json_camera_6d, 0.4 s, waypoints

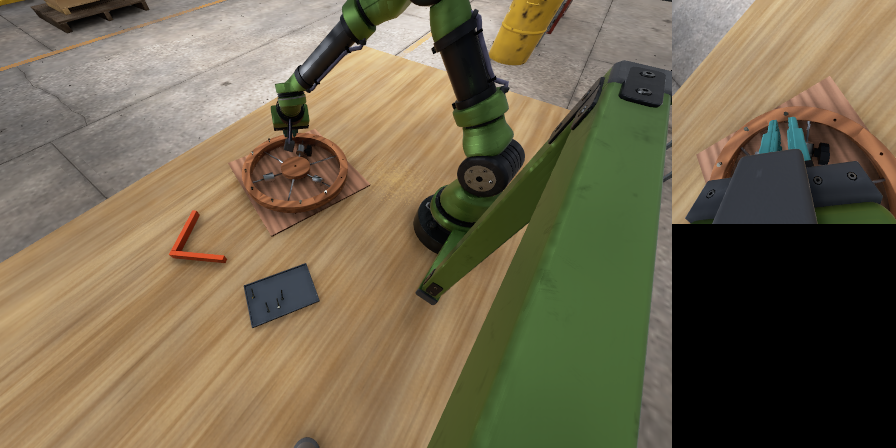R -142 -286 740, -20 0 98, 97 -15 20, 14. Camera 534, 0 -55 -83
{"arm": {"position": [-0.142, -0.286, 0.740], "rotation": [-0.148, -0.988, -0.032, 0.969, -0.151, 0.197], "gripper": 0.014}}

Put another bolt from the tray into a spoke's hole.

{"arm": {"position": [-0.143, -0.236, 0.679], "rotation": [-0.553, -0.828, -0.094, 0.811, -0.561, 0.166], "gripper": 0.017}}
